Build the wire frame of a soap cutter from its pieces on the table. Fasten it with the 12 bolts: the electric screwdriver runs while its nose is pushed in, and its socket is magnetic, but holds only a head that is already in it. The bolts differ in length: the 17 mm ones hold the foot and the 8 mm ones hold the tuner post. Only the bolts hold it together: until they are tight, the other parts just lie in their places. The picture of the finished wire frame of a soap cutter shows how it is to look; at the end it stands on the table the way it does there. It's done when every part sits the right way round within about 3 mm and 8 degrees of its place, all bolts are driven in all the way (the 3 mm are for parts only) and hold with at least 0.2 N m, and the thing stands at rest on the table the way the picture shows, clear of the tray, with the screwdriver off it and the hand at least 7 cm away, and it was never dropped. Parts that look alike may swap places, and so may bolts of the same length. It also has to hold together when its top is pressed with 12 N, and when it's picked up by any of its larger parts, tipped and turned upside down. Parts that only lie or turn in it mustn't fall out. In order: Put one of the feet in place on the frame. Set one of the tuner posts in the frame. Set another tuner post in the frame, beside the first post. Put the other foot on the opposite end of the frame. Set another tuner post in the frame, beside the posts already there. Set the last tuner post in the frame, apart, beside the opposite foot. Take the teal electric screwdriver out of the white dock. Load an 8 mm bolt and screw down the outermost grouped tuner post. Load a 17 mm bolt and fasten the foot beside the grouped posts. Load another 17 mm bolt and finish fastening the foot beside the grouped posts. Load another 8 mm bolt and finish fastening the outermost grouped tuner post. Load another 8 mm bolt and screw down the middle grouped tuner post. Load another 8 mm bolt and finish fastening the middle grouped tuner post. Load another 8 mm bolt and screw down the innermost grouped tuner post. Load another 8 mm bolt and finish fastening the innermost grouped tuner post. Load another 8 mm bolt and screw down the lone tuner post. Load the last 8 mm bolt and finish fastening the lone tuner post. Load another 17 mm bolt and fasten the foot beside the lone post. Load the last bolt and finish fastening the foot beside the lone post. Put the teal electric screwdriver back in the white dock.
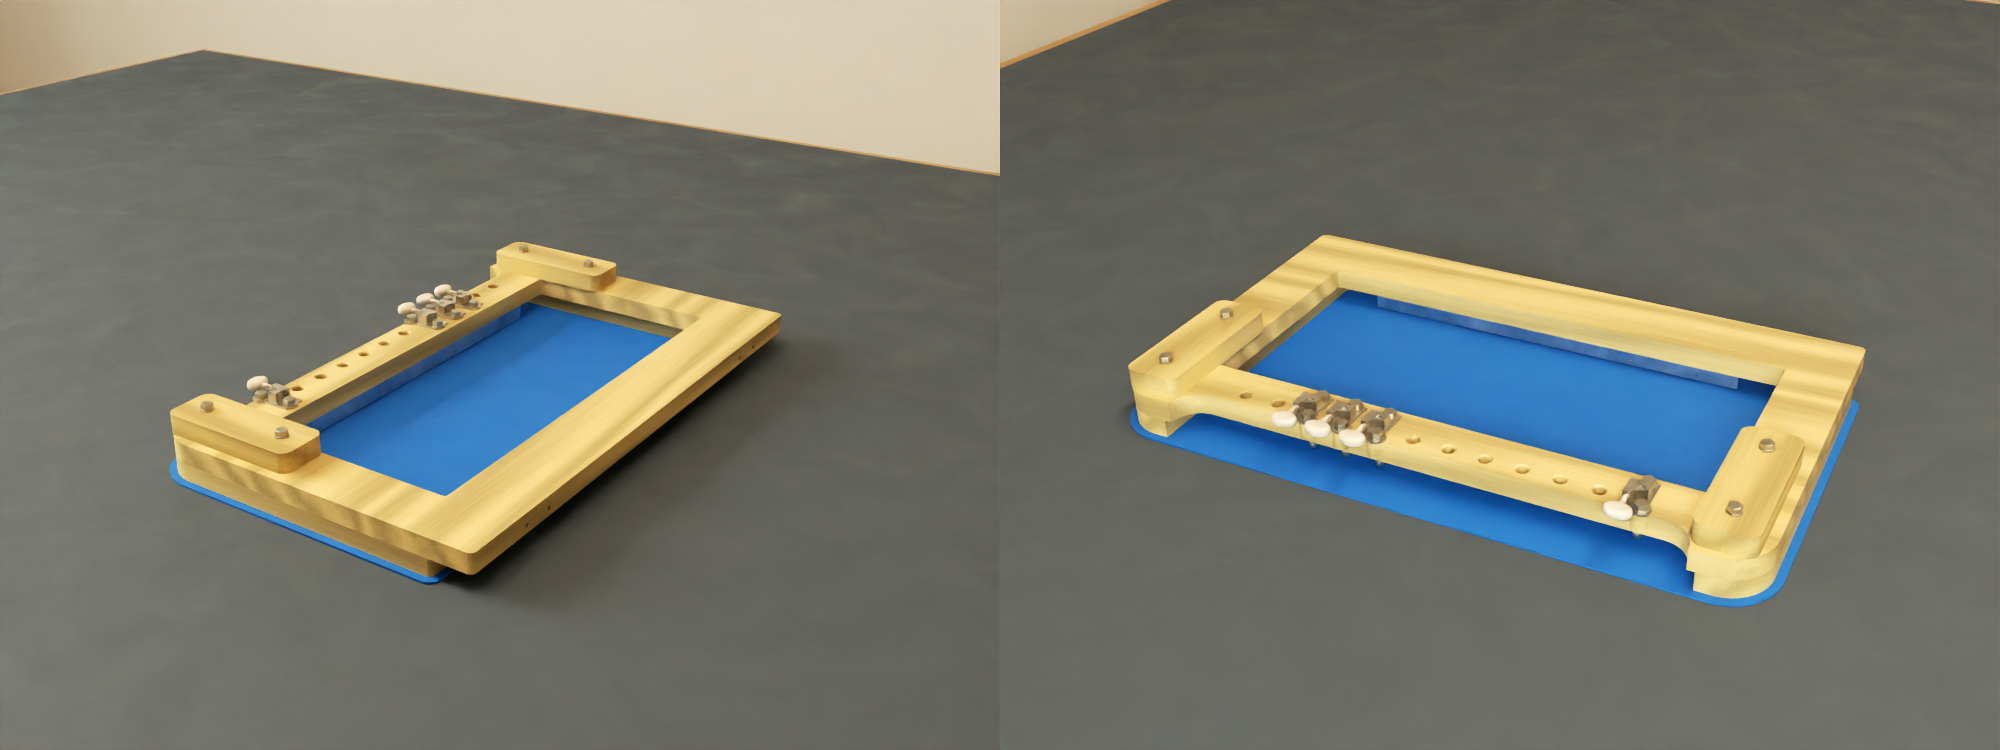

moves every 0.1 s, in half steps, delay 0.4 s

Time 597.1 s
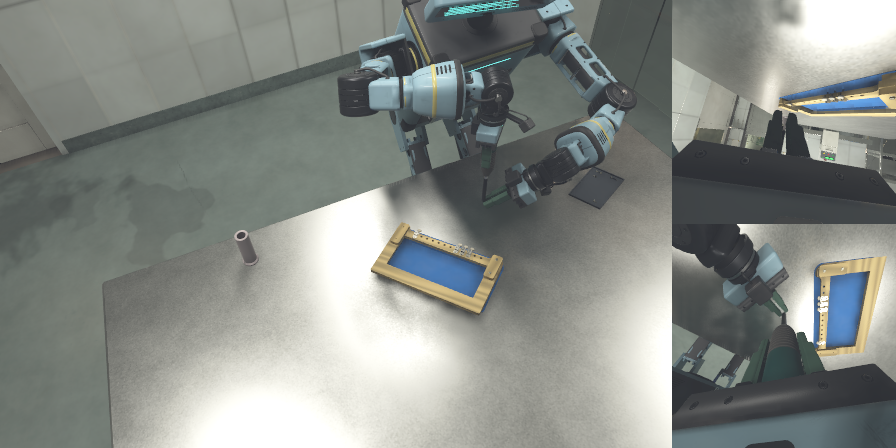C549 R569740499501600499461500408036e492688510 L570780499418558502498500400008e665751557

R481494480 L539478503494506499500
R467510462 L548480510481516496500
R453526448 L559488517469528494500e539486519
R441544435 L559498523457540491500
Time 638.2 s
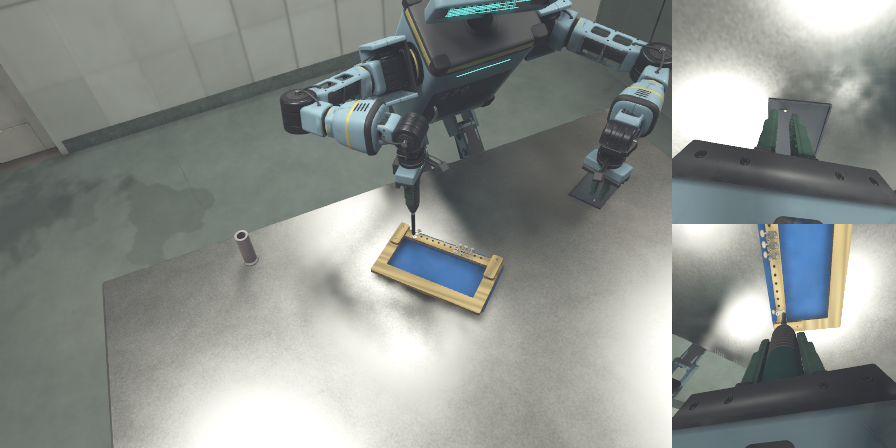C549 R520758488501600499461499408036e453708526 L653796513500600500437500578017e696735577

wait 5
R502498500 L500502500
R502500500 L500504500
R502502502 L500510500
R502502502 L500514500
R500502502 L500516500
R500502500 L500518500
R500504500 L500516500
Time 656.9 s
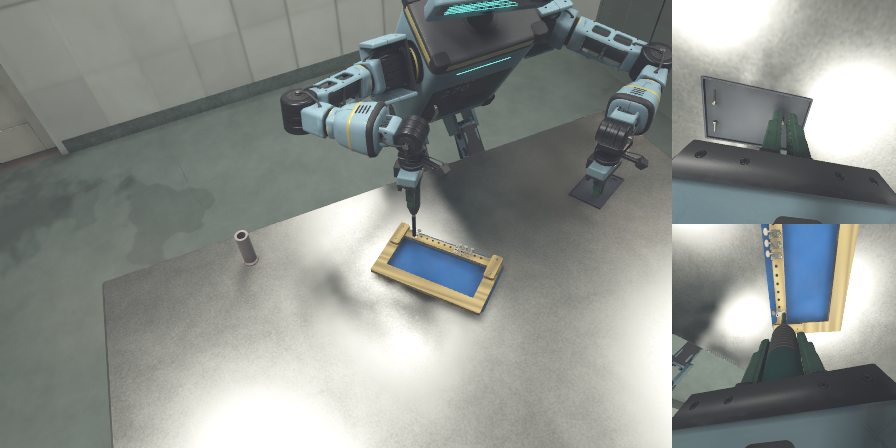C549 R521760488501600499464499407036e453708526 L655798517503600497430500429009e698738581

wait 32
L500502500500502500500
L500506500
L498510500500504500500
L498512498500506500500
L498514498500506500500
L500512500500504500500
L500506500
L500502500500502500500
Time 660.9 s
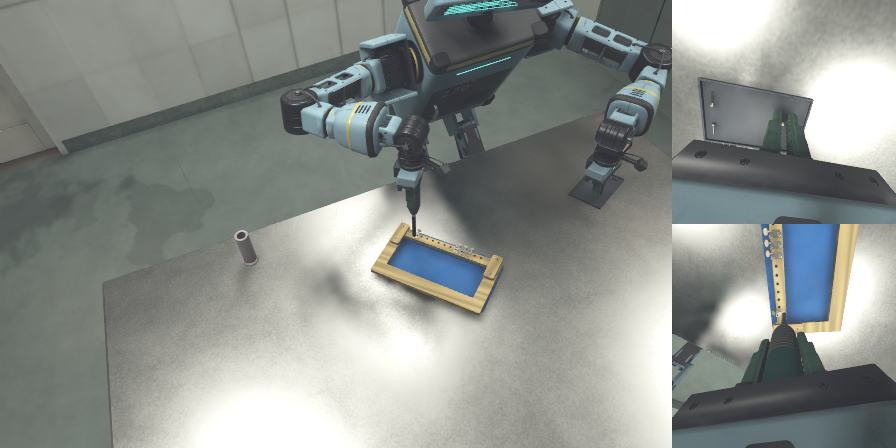C549 R521760488501600499464499407036e453708526 L654800517503600497428500431009e698739581

hold
hold
hold
L500502500500500500491
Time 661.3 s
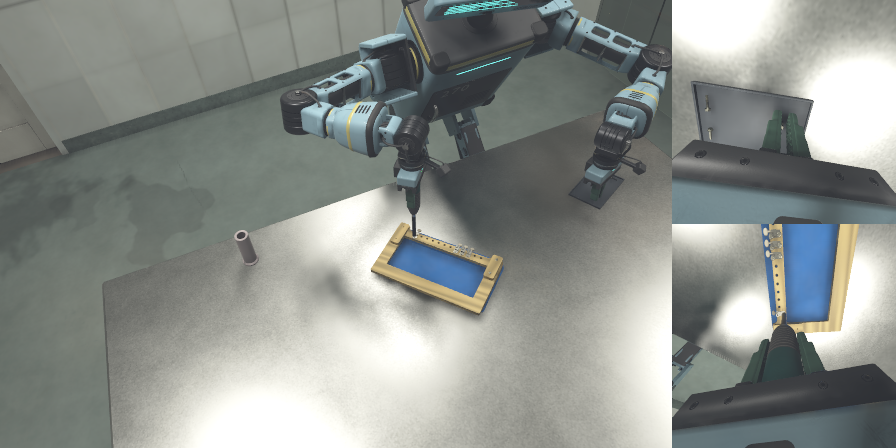C549 R521760488501600499464499407036e453708526 L654802517503600497426500432009e697740581

hold
hold
hold
hold
hold
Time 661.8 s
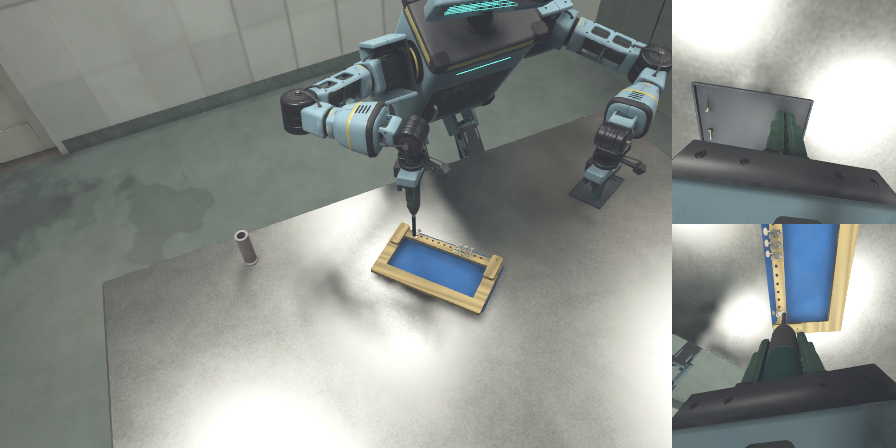C549 R521760488501600499464499407036e453708526 L654802517503600497426500433002e697740581

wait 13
L500496500
L500486498
L498472498
L488462498499496506500
L471456494500490516500
L446458489504484528500e494492487
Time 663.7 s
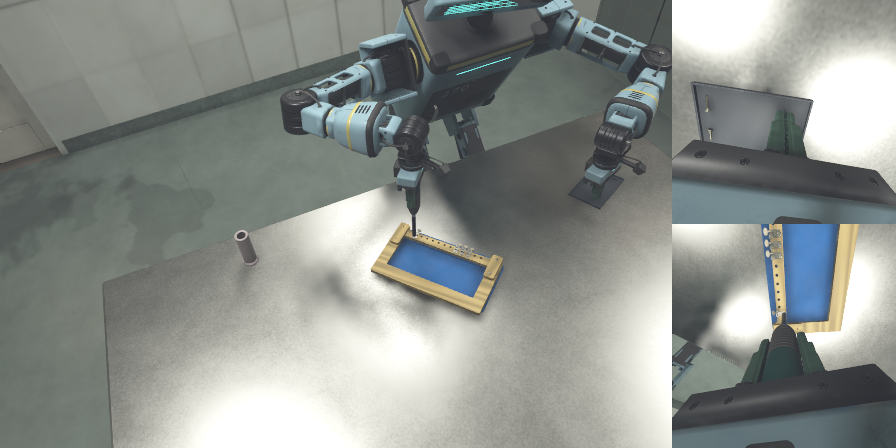C549 R521760488501600499464499407036e453708526 L654801516503600497426500433002e697739581

L417468482505476542500
L398478479508470549500
L392482478511468553500
L390482478515470555500
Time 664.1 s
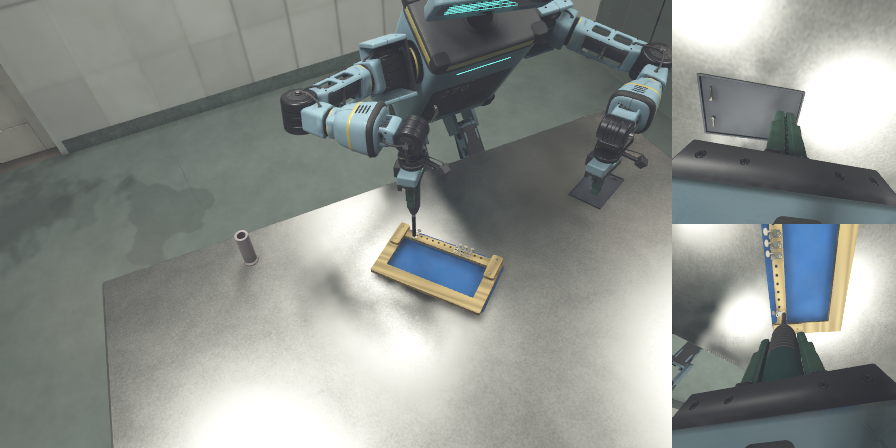C549 R521760488501600499465499407036e453708526 L651794516498600496428496430002e697738581

L386480476518470558500e469540480
L386478474522470558500
L390474476523472555500
L394474475525476555500
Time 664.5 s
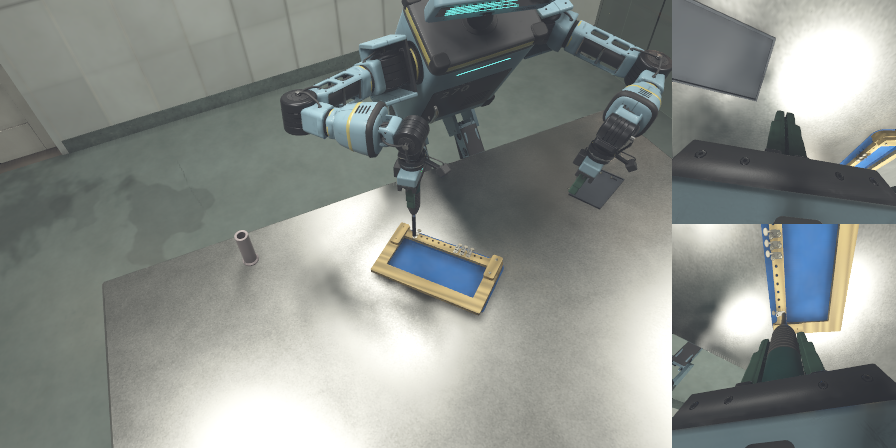C549 R521760488501600499464499407036e453709526 L631788511465594499448480417002e693742576

L394476473529478557500
L394480475529482555500
L396484479526486545500e437548482
L405490486518490534500
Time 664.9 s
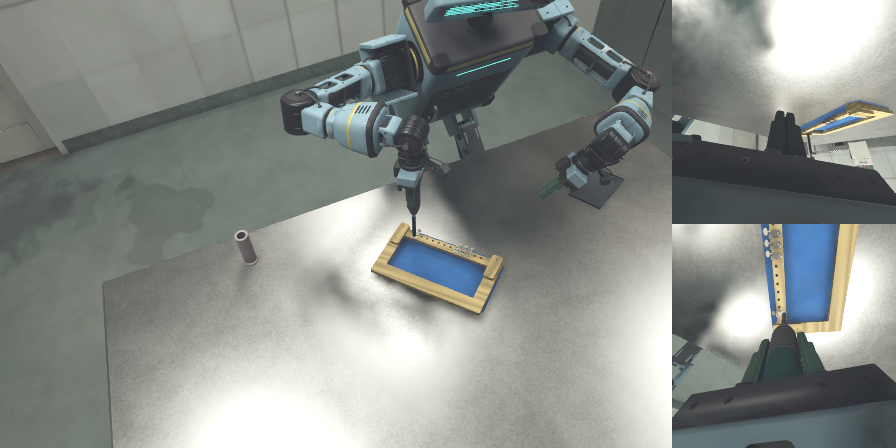C549 R521760488501600499464499407036e453709526 L607784506430572501477479405002e686751571

L422498492511494521500
L443504497505498509500
L462504501502500504500
L476504501
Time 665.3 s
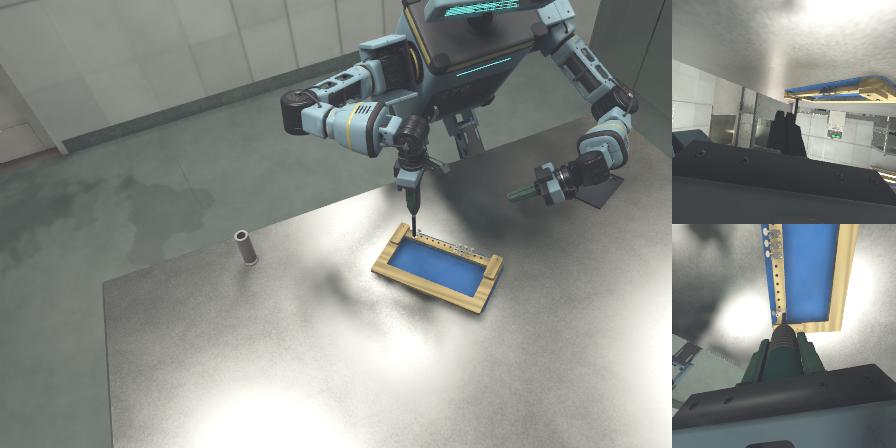C549 R521760488501600499464499407036e453709526 L582779500407537502497496400002e669765566

L490502501
hold
hold
hold
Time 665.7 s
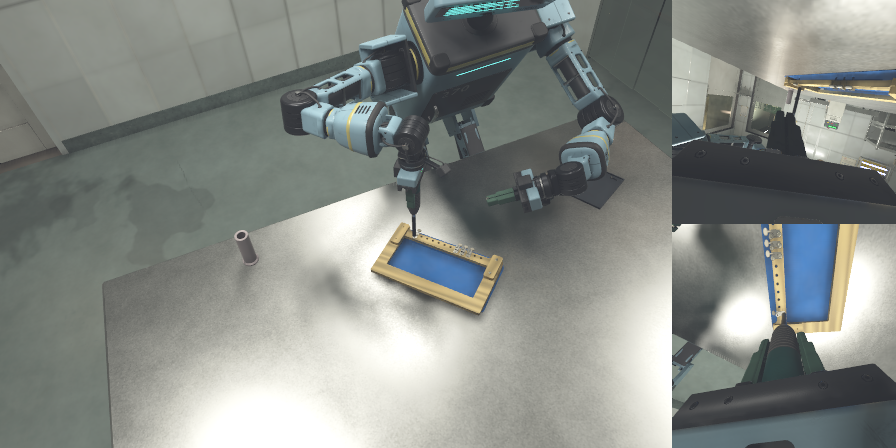C549 R521760488501600499464499407036e453709526 L571779500405530502498500400002e664767565

hold
hold
hold
hold
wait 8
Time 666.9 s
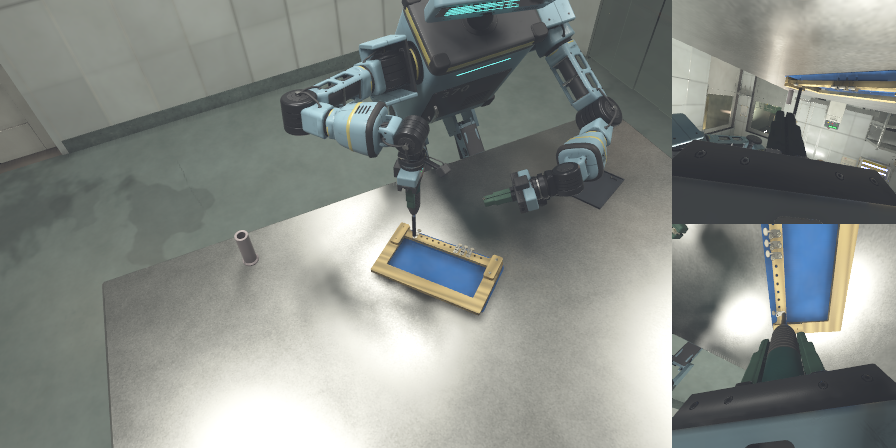C549 R521760488501600499464499407036e453709526 L570779500405530502498500400002e663767565

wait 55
R502496500
R502488502500498500500
R508478503500492500500
R521468507498480500500
R542458517494462501500
R568448530490440503500
R585444535488426504500e556454467
R593444536491420505500
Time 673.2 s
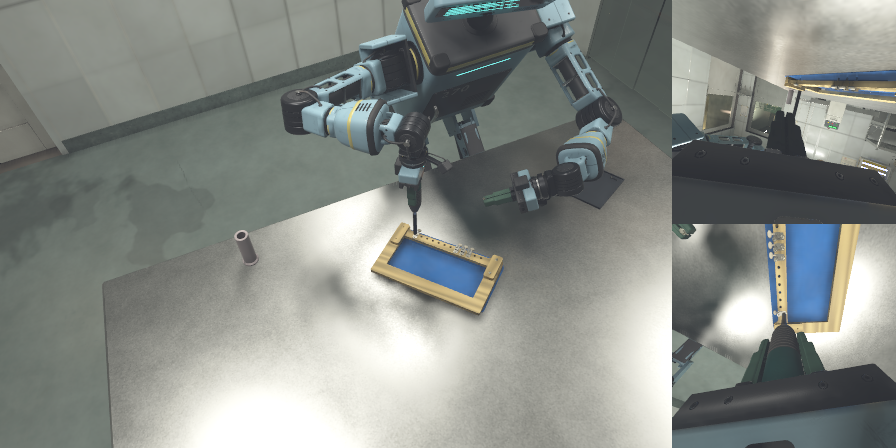C549 R522757489501600499469499405036e453708525 L570779500405530502498500400002e663767565

R593448536491420507500
R589456535489420507500e577458472
R589460533491426507500
R587466533491438507500
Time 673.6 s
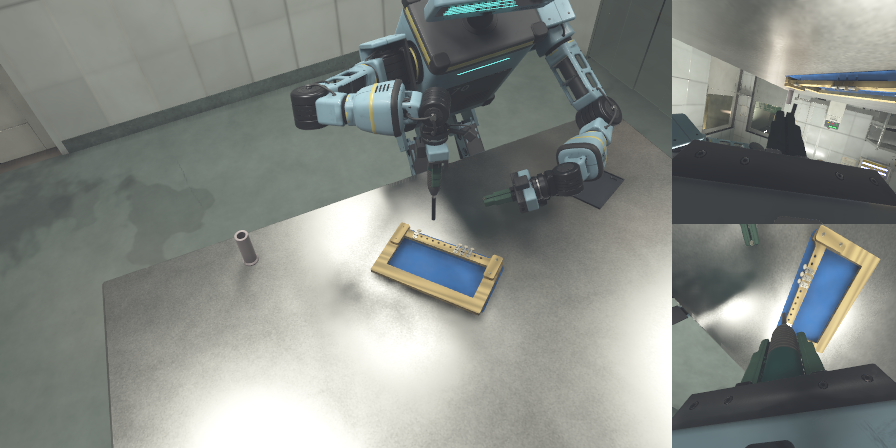C549 R537746495500600492514492401036e461701520 L570779500405530502498500400002e663767565

R583476532493454507500e578468482
R566494528496474502500
R547504520500490500500
R526508511500498500500
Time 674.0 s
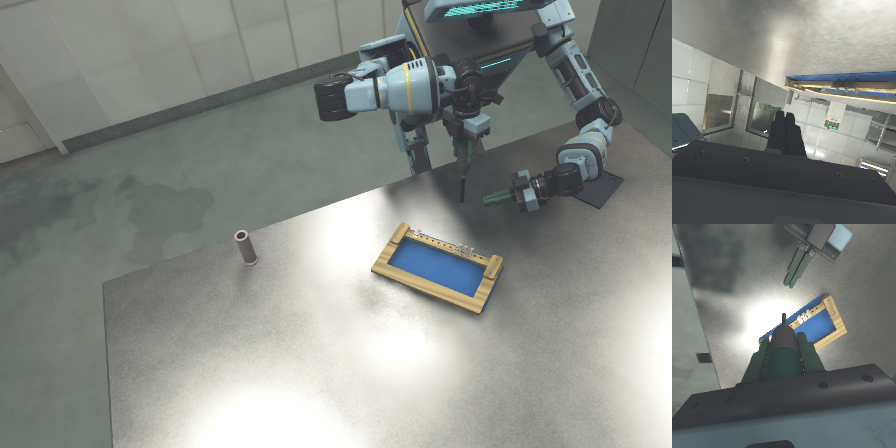C549 R557737502500599486566489425036e478692513 L570779500405530502498500400002e663768565

R513504504
R508500503
R506498501
R502498502
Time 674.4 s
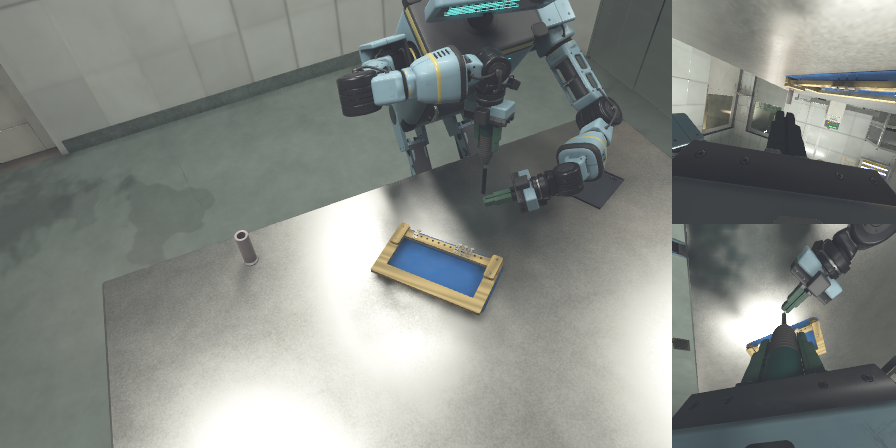C549 R570737507500599483578489438036e492688510 L570779500405530502498500400002e663767564

R500500502
hold
hold
hold
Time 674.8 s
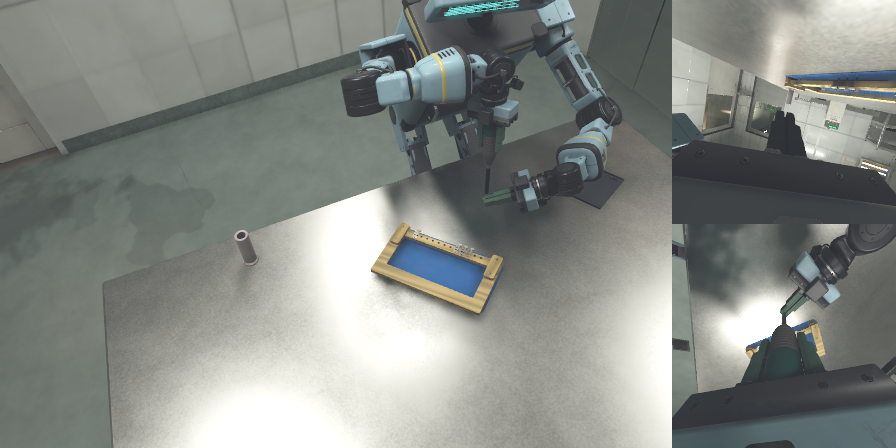C549 R571737508500599483578489438036e495688509 L570779500405530502498500400002e663768565

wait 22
R498502498
R496506497
R493508495
R493508493
R495506495e494500501
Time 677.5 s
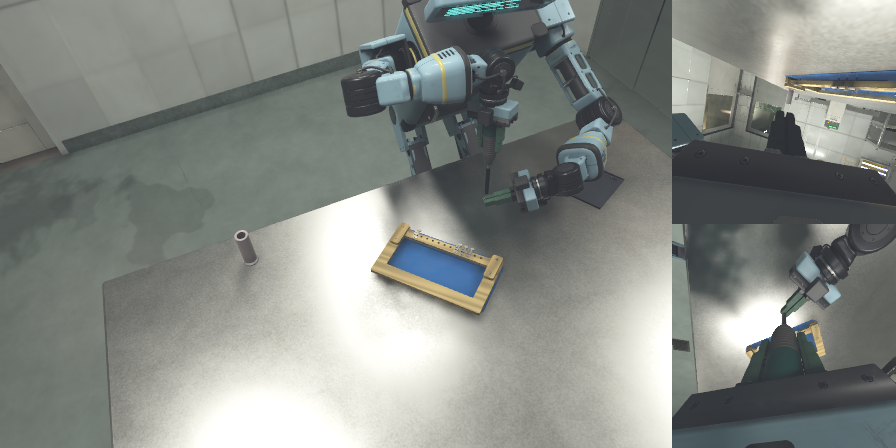C549 R571737508500599483578489438036e495688509 L570779500405530502498500400002e663768565

R498506498 L500498500
hold
R500502502
R500500500
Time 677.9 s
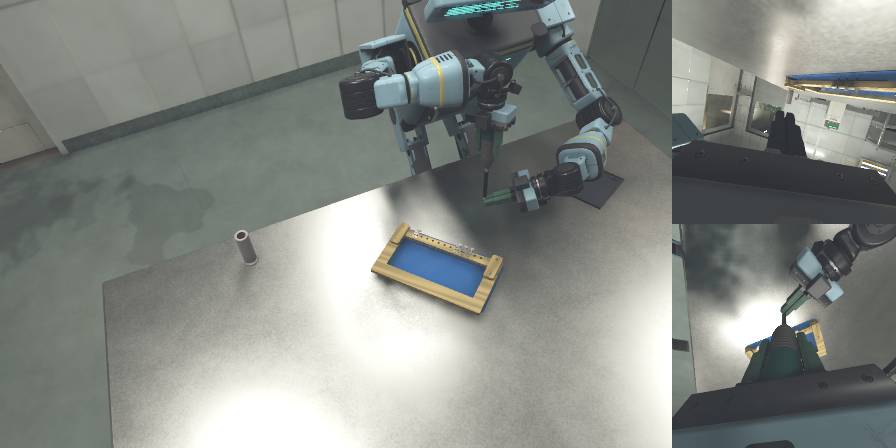C549 R570740506500599483578489438036e493689509 L570779500405530502498500400002e663767565

R499500496504502499500
R500500486510508499500
R501500478516512498500
R498498472520516497500
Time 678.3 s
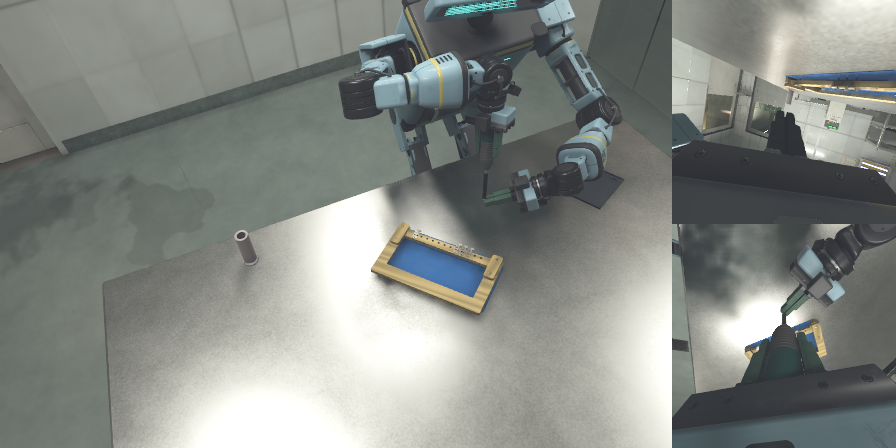C549 R570740507500598483578489438036e493689509 L570779500405531502498500400002e663767565

R499498474520524497500
R498498484512534498500e500500500
R499500494506544499500
R500498498502548500500
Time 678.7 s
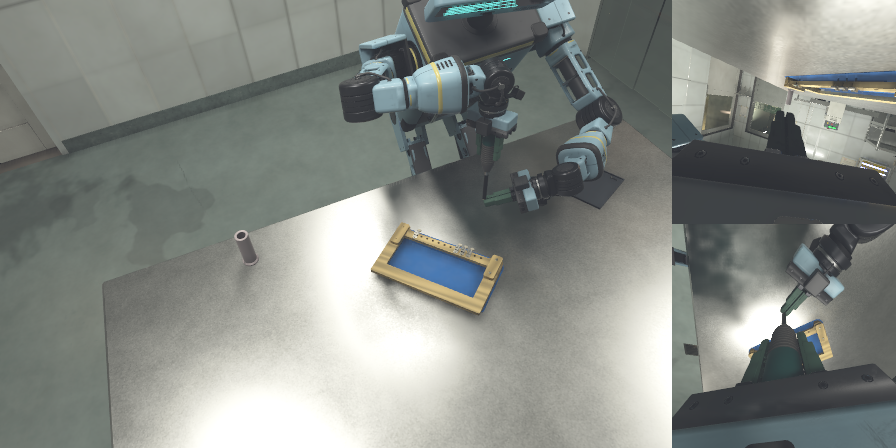C549 R570740503500600492573494432036e493691508 L570779500405531502498500400002e663767565

R500500500500550500500
R500500502500552500500e501486506
R500498502500554500500
R500498502500554500500
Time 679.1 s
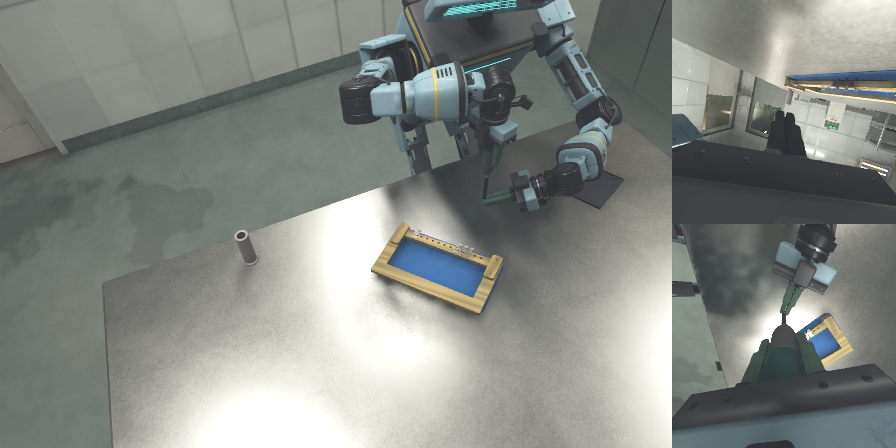C549 R570740500501600501548500412036e493692508 L570779500405531502498500400002e663767564

R500498500500552500500
R500498500500550500500e501486506
R500498502500550500500
R500498502500552500500
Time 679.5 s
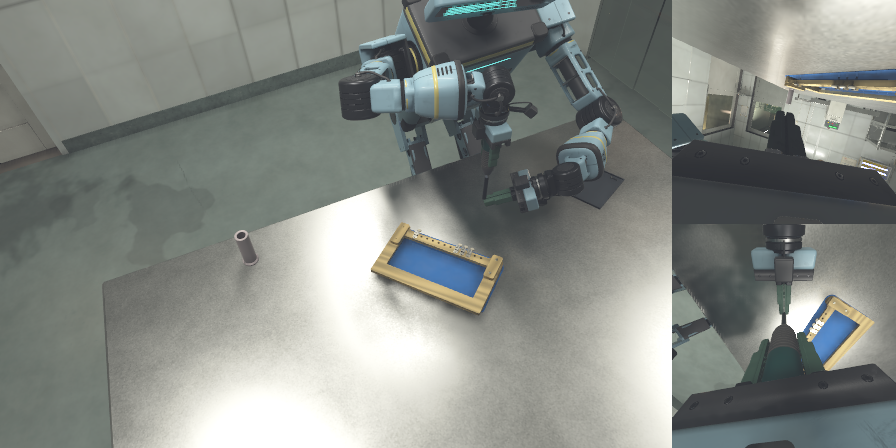C549 R570740500501600500515500401036e492690509 L570779500405530502498500400001e663767564

R500498502500548500500
R500498500500532500500e502506498
R500498500500516500500
R500500498500502500500
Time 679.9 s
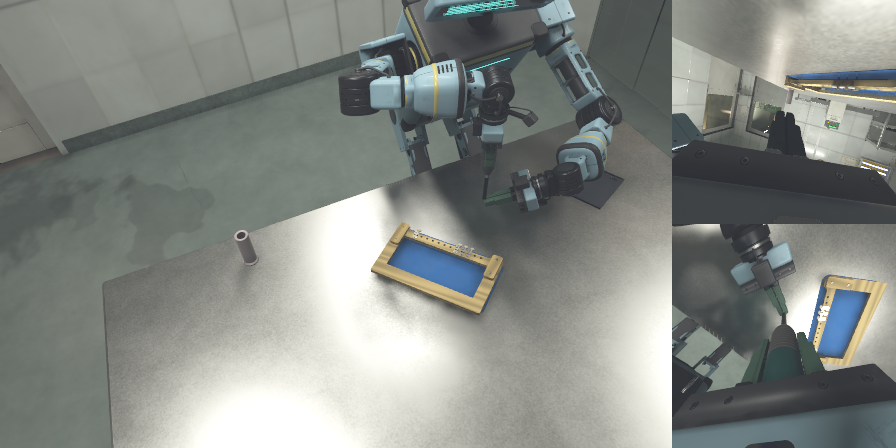C549 R570740500501600499477500403036e492687510 L570779500405530502498500400001e663767565

R500498500500496500500
R500498500500496500500
R500496500
R500496500500498500500
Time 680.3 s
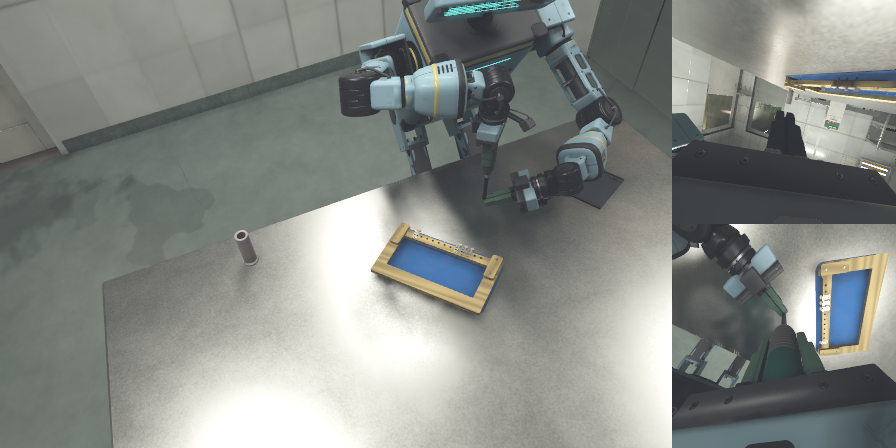C549 R570740500501600499458500409036e492688510 L570779500405530502498500400002e663767564

R500496500
hold
hold
hold
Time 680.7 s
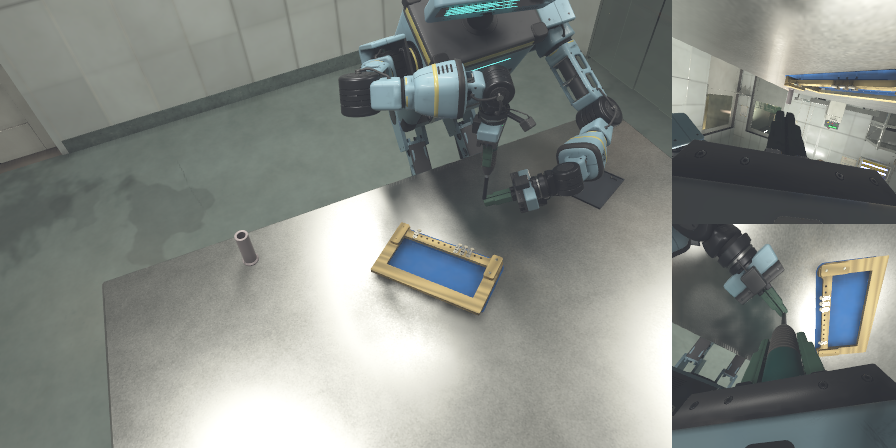C549 R570740500501600499460500408036e492688510 L570779500405530502498500400002e663767564

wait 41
L500502500500500500514
L500502500500500500507
hold
hold
hold
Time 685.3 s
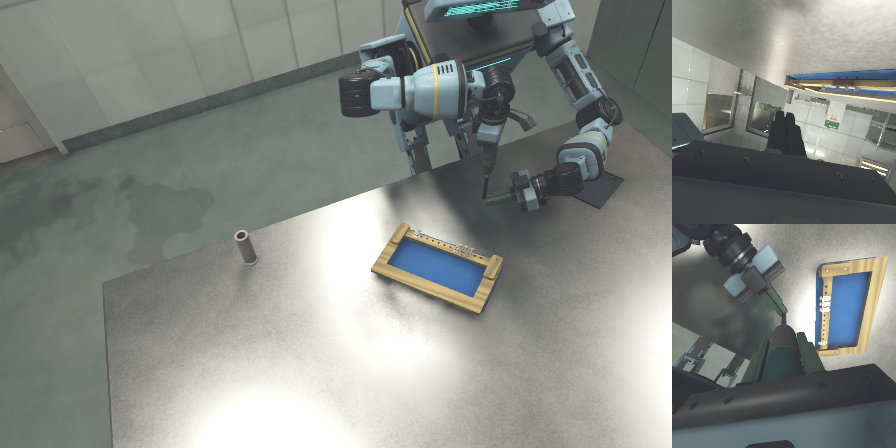C549 R570740500501600499461500408036e492688510 L570779500405530502498500400002e663767564

R500494500 L506496501
R500490500 L516494502
R492486499 L531490502500500498500
R479486497 L543490503499500496492
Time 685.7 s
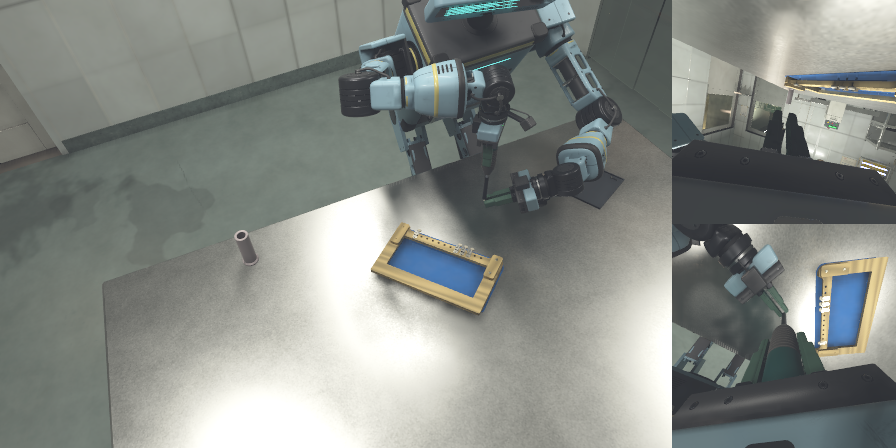C549 R570740500501600499461500408036e492688510 L570779500405530502498500400008e663768565

R459494493 L560492508503498490500e546476514
R440504488 L577496518506498481500
R422518486 L590504529506496471500
R408530488 L596514540509496463500
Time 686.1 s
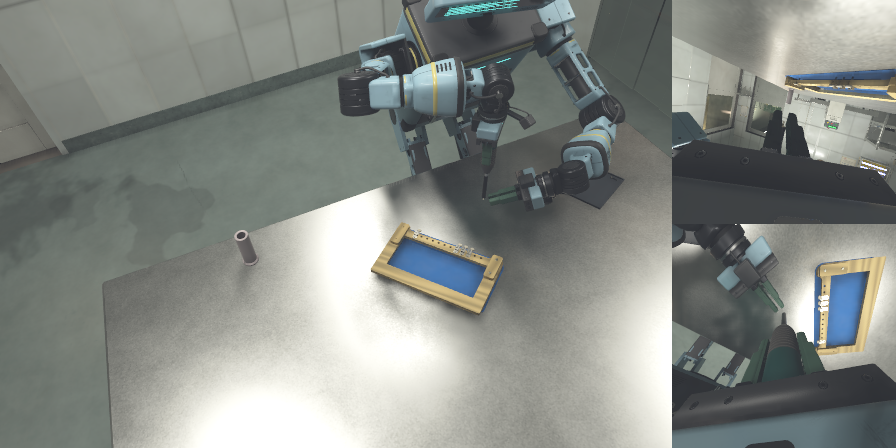C549 R568738500501600499461500408036e491688510 L576778500405532502498500400000e667766566

R404534488 L599516546509494459500
R408532488 L597516546509494459500e567446536
R409530485e426534538 L597518546509494459500
R409532485 L601520546509492457500
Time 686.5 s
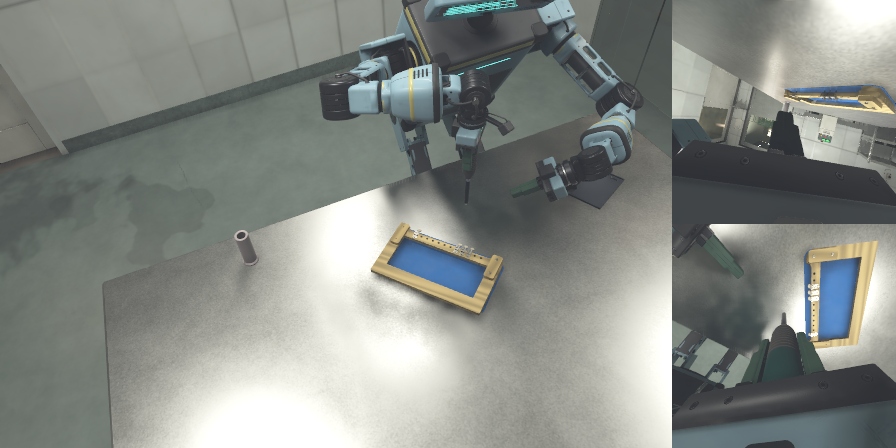C549 R555741497501600499461500408036e481691512 L592778505411546501501504400000e677761570

R422532488 L605518547508492455500
R440532492 L607518551508492455500
R463528493 L607514549507490457500
R481526496 L603512547507490457500
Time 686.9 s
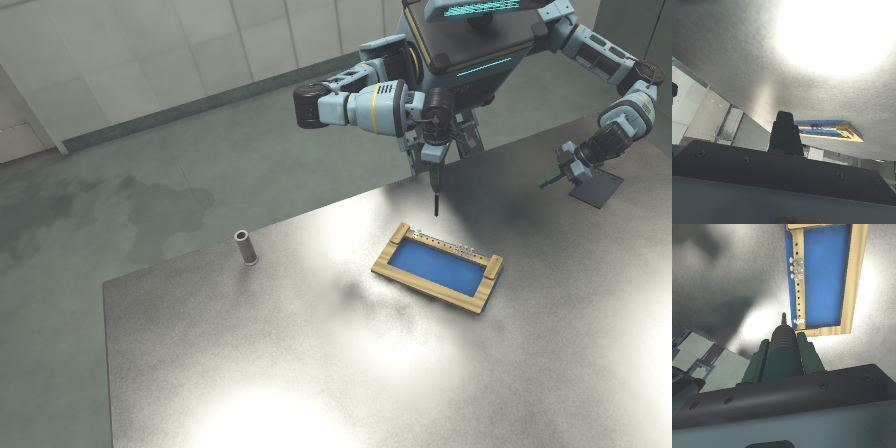C549 R534748494501600499461500408036e463700519 L613782515430571500509509401000e692750578

R492518499 L603512547505490457500e530462543
R498508498 L607512547504490455500
R500502500 L602512543503490457500
L590514539501490462500
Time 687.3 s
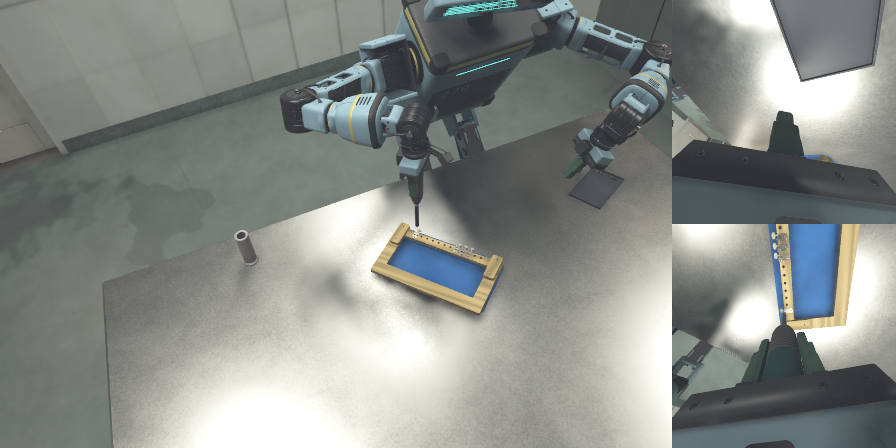C549 R523755493501600499461500408036e453707526 L636785525456590500519509402000e701741588

R500500500 L567520532502492469500
L545524520501494480500
R500498498 L524524511501496490500
L509520505
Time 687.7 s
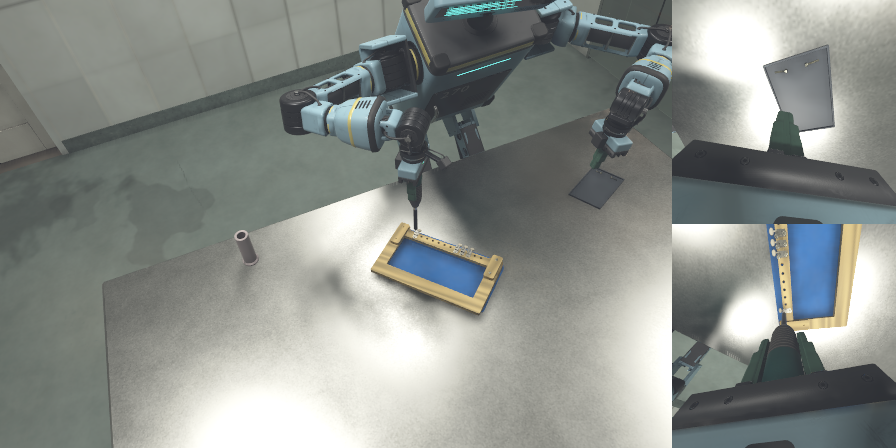C549 R522757493501600499461500408036e452709526 L660788536489599499530503405000e708734600

R500498500 L500512502
hold
hold
L500500500
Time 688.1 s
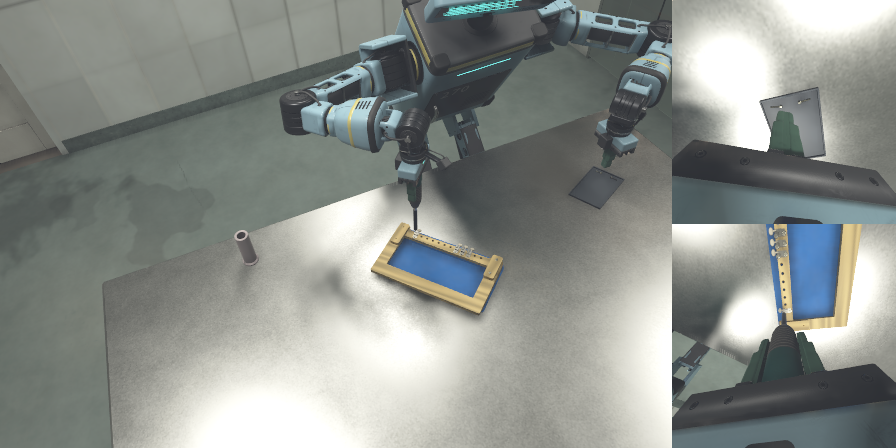C549 R522758492501600499461500408036e452709526 L666793539499600500533500406000e709735603

hold
hold
hold
hold
hold
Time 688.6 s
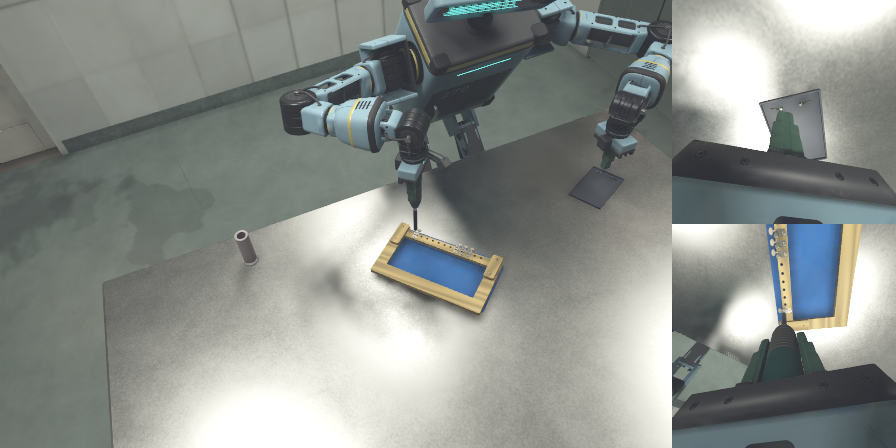C549 R522758492501600499461500408036e452709526 L666794539499600500533500406000e709735603

hold
hold
hold
hold
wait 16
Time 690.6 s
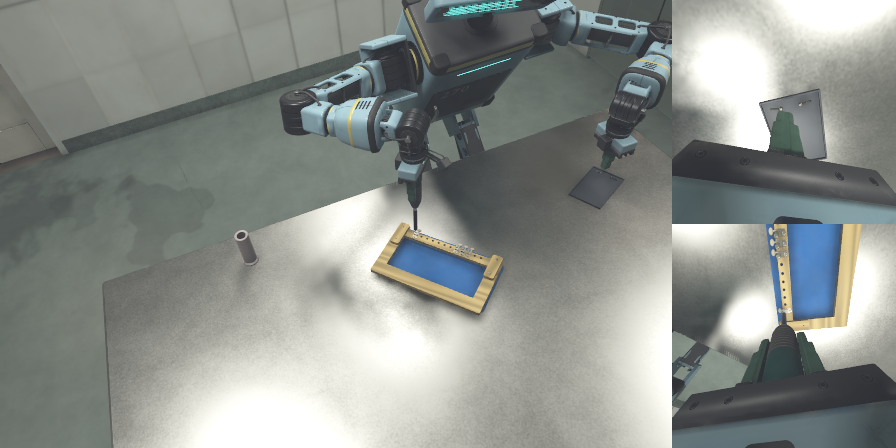C549 R522758492501600499461500408036e452709526 L666794539499600500533500406000e709735603

hold
hold
hold
hold
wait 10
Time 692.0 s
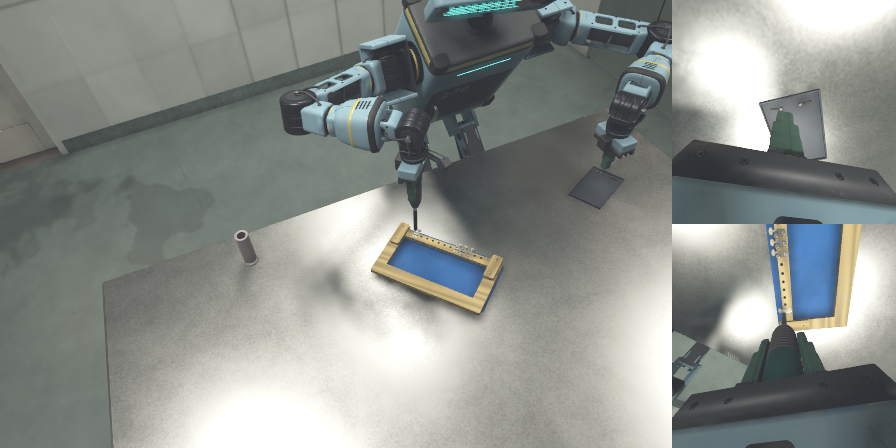C549 R522758492501600499461500408036e452709526 L666794539499600500533500406000e709735603

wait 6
R500498500 L500506500500500498500
R500500500 L500510500
R502502500 L498514500e500498498
R502504500 L500516500
R500504500 L500518500
